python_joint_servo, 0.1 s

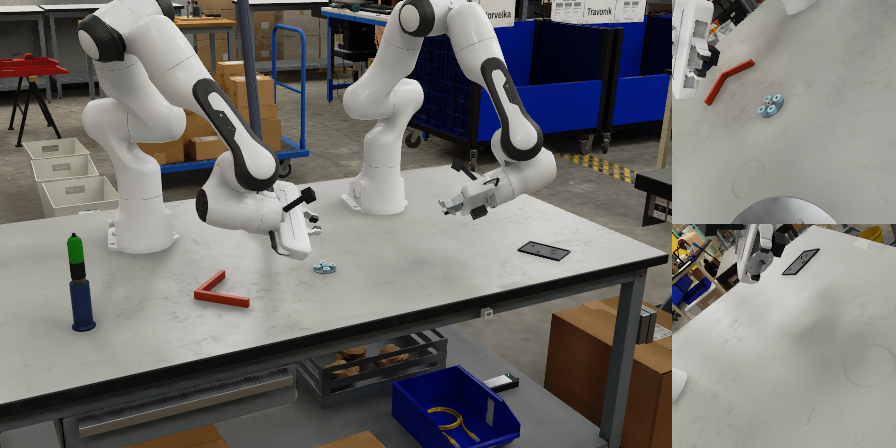R joints -30 28 51 140 93 47 -125, 458 -49 139, -1 95 -31, 81 -17 -56, 22. L joints -5 24 -11 128 54 88 -14, 479 313 136, -28 -89 -36, -72 45 -54, 55. Camera 1992 -767 749, -84 42 -34, 45 89 1
right.servo_j([-0.517, 0.494, 0.887, 2.446, 1.628, 0.823, -2.178])
right.gripper.move(0.022)
left.servo_j([-0.086, 0.425, -0.184, 2.240, 0.949, 1.540, -0.248])
left.gripper.move(0.055)

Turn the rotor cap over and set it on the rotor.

right.servo_j([-0.493, 0.640, 0.883, 2.387, 1.679, 0.893, -2.247])
right.gripper.move(0.032)
left.servo_j([-0.059, 0.468, -0.135, 2.246, 1.068, 1.638, -0.311])
left.gripper.move(0.045)
